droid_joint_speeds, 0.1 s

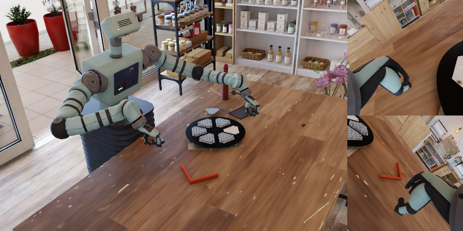R joints 46 74 -30 124 81 -85 72, 504 -259 148, 0 0 -100, 98 18 0, 18, tips 14 18 91, 14 60 92, 5 36 62. L joints 53 47 -22 65 75 -69 41, 678 338 56, 0 -26 -96, -99 -12 3, 0, tips 15 -35 90, 16 -44 91, 6 -37 57. Torso joints 190. Base. Camera 1389 -1215 1007, -55 68 -48, 80 59 -7

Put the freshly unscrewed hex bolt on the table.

[0.00, 0.00, 0.00, 0.00, 0.00, 0.00, 0.00, 0.77, 0.000, 0.000, 0.000, 0.000, 0.000, 0.000, 0.000, 0.000, 0.000, 0.04, -0.07, 0.00, -0.19, 0.13, 0.04, -0.38, 1.00, 0.000, 0.000, 0.000, 0.000, 0.000, 0.000, 0.000, 0.000, 0.000, 0.000, 0.000, 0.000, 0.00]
